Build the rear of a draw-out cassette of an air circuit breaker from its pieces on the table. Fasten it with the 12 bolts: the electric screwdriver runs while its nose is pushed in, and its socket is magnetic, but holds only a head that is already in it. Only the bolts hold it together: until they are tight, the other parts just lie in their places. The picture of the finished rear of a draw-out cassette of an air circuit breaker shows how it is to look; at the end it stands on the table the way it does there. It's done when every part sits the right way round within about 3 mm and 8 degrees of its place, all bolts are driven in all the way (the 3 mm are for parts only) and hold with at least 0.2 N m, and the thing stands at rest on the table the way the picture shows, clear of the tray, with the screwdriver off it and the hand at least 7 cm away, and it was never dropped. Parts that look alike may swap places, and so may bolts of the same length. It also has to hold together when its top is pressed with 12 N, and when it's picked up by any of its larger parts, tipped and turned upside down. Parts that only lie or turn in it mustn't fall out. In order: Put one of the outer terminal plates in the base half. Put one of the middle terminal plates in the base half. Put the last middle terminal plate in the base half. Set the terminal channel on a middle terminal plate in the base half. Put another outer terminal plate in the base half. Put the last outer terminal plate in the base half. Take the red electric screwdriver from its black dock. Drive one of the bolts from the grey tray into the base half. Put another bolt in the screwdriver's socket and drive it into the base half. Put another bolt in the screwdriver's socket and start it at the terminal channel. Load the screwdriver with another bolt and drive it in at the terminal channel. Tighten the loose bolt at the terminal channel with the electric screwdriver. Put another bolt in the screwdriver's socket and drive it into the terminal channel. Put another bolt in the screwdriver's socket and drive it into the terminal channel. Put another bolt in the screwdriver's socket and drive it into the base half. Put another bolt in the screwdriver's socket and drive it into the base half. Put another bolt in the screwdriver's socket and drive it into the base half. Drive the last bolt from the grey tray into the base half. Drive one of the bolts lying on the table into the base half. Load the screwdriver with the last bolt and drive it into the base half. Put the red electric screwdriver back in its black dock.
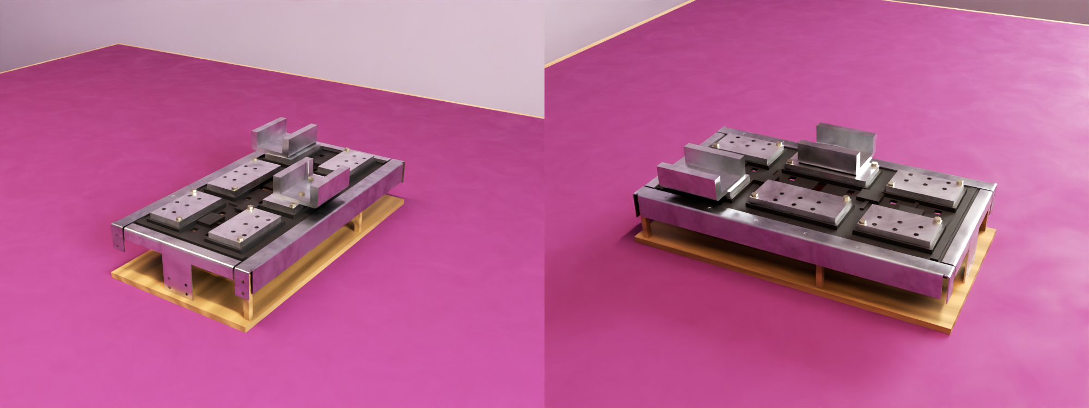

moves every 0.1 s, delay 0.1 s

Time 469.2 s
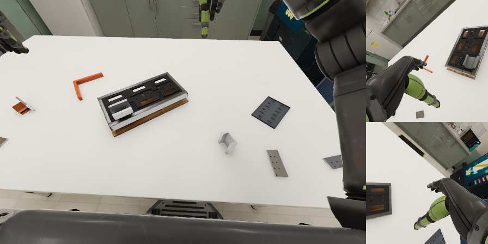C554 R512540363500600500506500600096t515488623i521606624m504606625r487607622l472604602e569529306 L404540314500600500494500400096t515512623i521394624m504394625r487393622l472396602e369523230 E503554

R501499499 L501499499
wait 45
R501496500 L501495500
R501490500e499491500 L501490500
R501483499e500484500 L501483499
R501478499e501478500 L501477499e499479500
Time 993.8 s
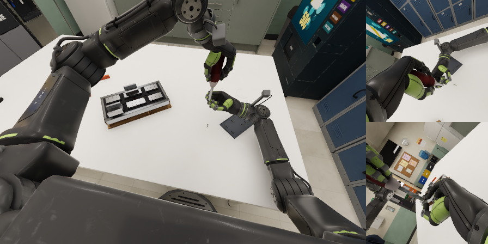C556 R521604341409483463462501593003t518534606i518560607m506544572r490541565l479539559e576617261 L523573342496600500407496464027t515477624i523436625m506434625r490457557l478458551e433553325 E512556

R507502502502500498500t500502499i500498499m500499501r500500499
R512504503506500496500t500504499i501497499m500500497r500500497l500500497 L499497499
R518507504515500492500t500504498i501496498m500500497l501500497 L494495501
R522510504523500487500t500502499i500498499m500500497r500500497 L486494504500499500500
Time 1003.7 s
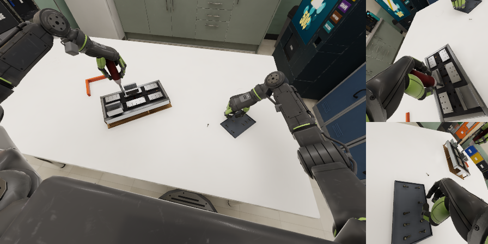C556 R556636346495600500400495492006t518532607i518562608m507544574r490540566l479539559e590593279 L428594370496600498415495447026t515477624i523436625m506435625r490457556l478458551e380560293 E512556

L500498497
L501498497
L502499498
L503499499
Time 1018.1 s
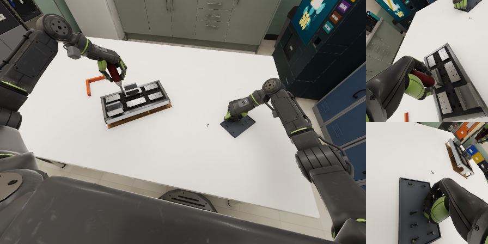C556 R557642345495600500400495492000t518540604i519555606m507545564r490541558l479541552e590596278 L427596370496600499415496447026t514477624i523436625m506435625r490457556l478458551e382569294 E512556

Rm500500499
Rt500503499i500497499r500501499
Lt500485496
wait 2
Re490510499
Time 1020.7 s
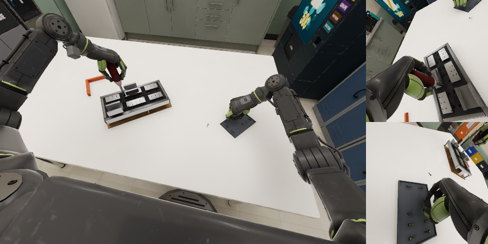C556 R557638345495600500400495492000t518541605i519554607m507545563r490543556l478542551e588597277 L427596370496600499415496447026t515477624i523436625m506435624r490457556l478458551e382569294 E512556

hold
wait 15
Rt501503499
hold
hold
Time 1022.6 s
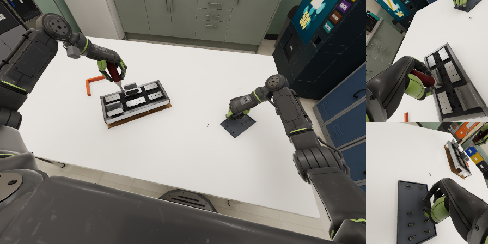C556 R557638345495600500400495492000t518541605i519554607m507545563r490543556l478542551e588597277 L427596370496600499415496447026t515477624i523436625m506435624r490457556l478458551e382569294 E512556

hold
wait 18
R500498499
R499497499500501501500
R498496499499501502500
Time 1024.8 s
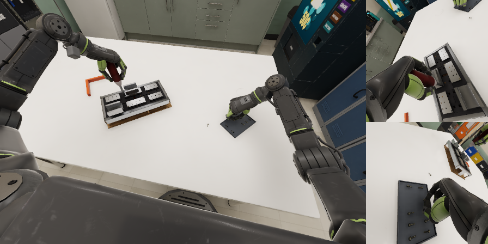C556 R557638345495600500400495492000t518541606i519554607m507545563r490543556l478542551e588597277 L427596370496600499415496447026t515477624i523436625m506435624r490457556l478458551e382569294 E512556

R497493499498503504500i501496497 L501500499
R496489499496505506500 L501499499
R495488499495507509500 L501497498
R494487500493509511500 L501495498
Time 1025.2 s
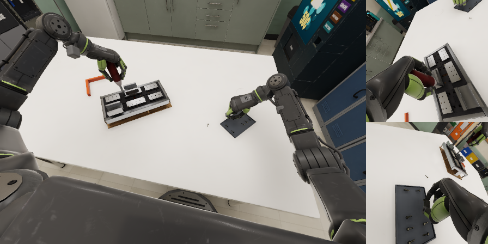C556 R555636345490600498401490496000t518541606i520554607m507545563r490543556l478542551e588597277 L427596370496600498415496447026t515477624i523436625m506435624r490457556l478458551e382569294 E512556

R494488499492510512500 L500491498
R493489498492510512500 L501486498
R493490497491510512500 L502481498t500486497
R493490498491510512500 L504479498
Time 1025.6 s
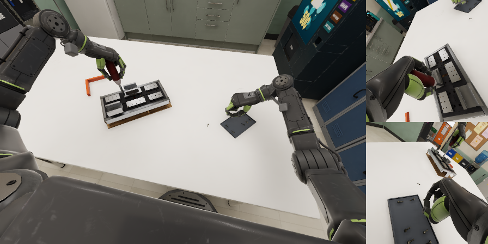C556 R552630344474596490404475511000t518541606i520554607m507545563r490543556l478542551e587599276 L427594370496600498415495447026t514477624i523436625m506435625r490457556l478458551e382568294 E512556

R492490499491509512500 L508477497500500499500
R492491498490509511500 L515476494
R491490498489509511500 L524477490500501498500
R491489498489509511500 L531477488500501497500
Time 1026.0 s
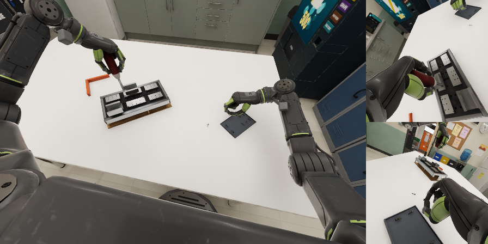C556 R547626343453586481414460531000t518541606i520554607m507545563r490543556l478542551e586601275 L431585369497600499415496447026t514477624i523436625m506435625r490457556l478458551e384566296 E512556

R491490497489508511500 L535478487500501496500
R491491497488508511500 L537481487500501496500
R490491498488507510500 L538483487500501496500e510498511
R490491498488507510500 L538484488500501497500
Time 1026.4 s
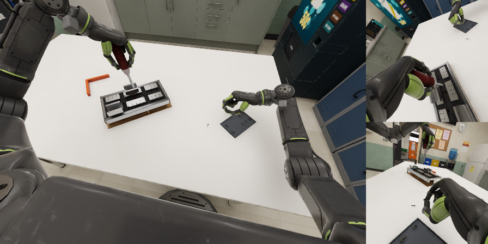C556 R542621343437573474426454549000t518541606i520554607m507545563r490543556l478542551e584605273 L445577364502600499414501448026t514477624i523436625m506435625r490457556l478458551e387566300 E512556

R490492497487507510500 L538485488500501497500
R489493497486506510500 L539485487500501497500
R489492497487506510500 L539484486500501497500
R490491497487506510500 L539485485500501496500
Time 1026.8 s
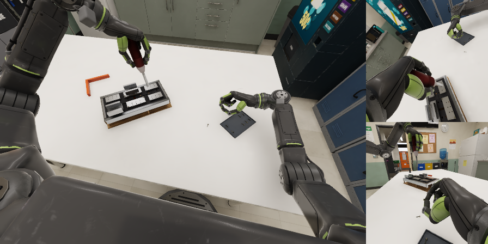C556 R537618342424557468438455564000t518541606i520554607m507545563r490543556l478542551e581609270 L461571359506600498414505450026t514477624i523436625m506435625r490457556l478458551e393565306 E512556

R490492497486505509500 L538486485501501496500
R490492498486504509500 L538487486501501497500
R490493498485503510500 L538488487500501497500
R490493499485503510500 L539488487500501497500
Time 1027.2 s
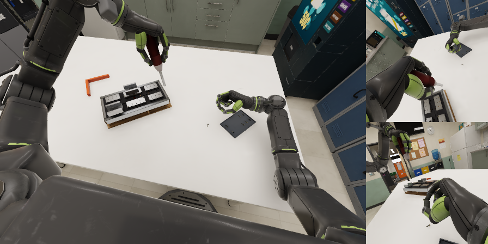C556 R532614341415539464450461578000t518541606i520554607m507545563r490543556l478542551e578612267 L478565353511599499413509451026t514477624i523436625m506435625r490457556l478458551e400565312 E512556

R490494498485503509500 L539488486500501496500
R490493497486503509500e499505494 L538488485501501496500
R491493497485502509500 L538489484501501496500
R491494498485501509500e502503495 L538489485500501496500
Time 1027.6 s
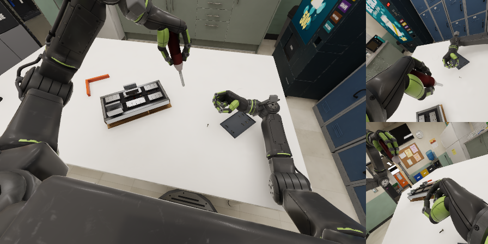C556 R528611341410520462458472586000t518541606i520554607m507545563r490543556l478542551e575615264 L493562348516599498413513452026t514477624i523436625m506435625r490457556l478458551e410564318 E512556

R491495498485500509500 L537490487500501496500e524494510
R492495498485500508500 L533489489501501497500
R490493497486500508500 L525490491501501497500
R490493497487500508500 L516493493
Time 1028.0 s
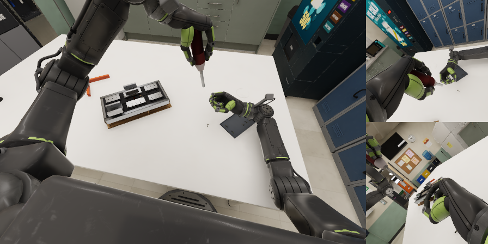C556 R523608341408497461461489592000t518541606i520554607m507545563r490543556l478542551e574617262 L511558342521598499413518454026t514477624i523436625m506435625r490457556l478458551e421562322 E512556

R493495498490499506500e502503497 L508495495500500499500
R495496499494499504500 L503496498
R498497499497500502500e505499500 L501498499
hold
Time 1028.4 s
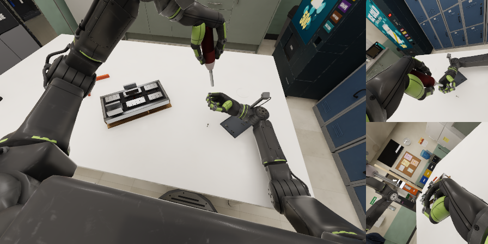C556 R520605340409482462461499592000t518541606i520554607m507545563r490543556l478542551e574618261 L516555340523597498413520454026t514477624i523436625m506435625r490457556l478458551e425560323 E512556

R500499498499500500500 L500498499
hold
hold
hold
